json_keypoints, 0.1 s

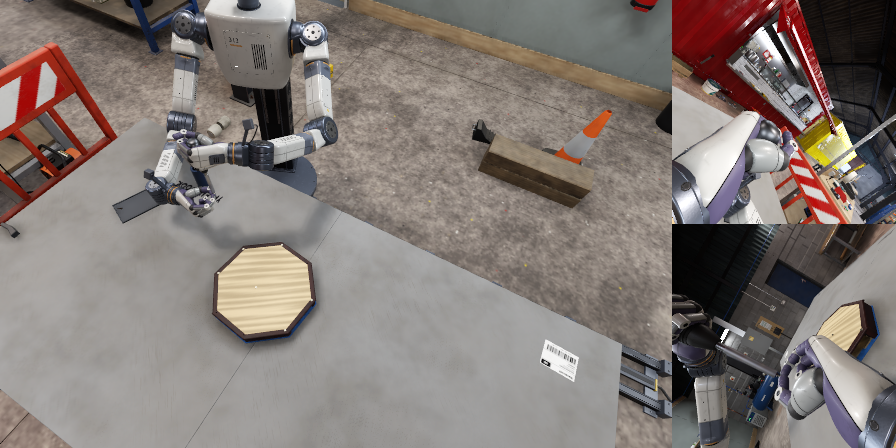R 659 -6 188, -33 92 22, 94 34 0, 0, tips 18 39 106, 19 51 108, 7 45 62, -10 43 56, -22 42 51. L 629 -69 390, -44 -89 6, -89 43 -14, 0, tips 36 -63 102, 20 -36 71, 5 -34 71, -9 -30 66, -21 -28 66. Base. Camera 1274 380 1048, -54 -1 -84, -9 99 5
{"right": {"points": [699.3, -115.8, 162.5, 649.7, -9.1, 188.4, 668.5, -2.3, 188.4], "thumb": [17.8, 39.4, 106.1], "index": [19.1, 51.4, 108.2], "middle": [6.7, 45.1, 62.3], "ring": [-9.7, 43.3, 55.5], "little": [-21.8, 42.0, 50.8]}, "left": {"points": [682.4, 37.8, 381.9, 620.1, -65.1, 388.1, 637.9, -73.8, 390.9], "thumb": [35.5, -63.4, 102.5], "index": [19.7, -35.5, 71.1], "middle": [5.5, -34.1, 70.8], "ring": [-8.9, -29.5, 66.4], "little": [-21.2, -28.3, 65.8]}, "base": [0.0, 0.0, 0.000]}

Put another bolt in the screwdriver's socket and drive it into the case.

{"right": {"points": [697.7, -117.0, 163.5, 648.1, -10.4, 189.4, 666.9, -3.5, 189.4], "thumb": [18.8, 44.4, 102.3], "index": [20.2, 47.3, 105.8], "middle": [6.7, 44.3, 63.1], "ring": [-9.8, 42.9, 55.6], "little": [-21.5, 42.0, 50.9]}, "left": {"points": [681.9, 37.7, 383.0, 619.7, -65.2, 388.5, 637.5, -73.8, 391.3], "thumb": [34.4, -65.7, 101.4], "index": [20.8, -43.6, 55.1], "middle": [5.5, -44.9, 56.7], "ring": [-10.6, -41.5, 55.6], "little": [-22.2, -40.4, 45.9]}, "base": [0.1, 0.1, 0.000]}
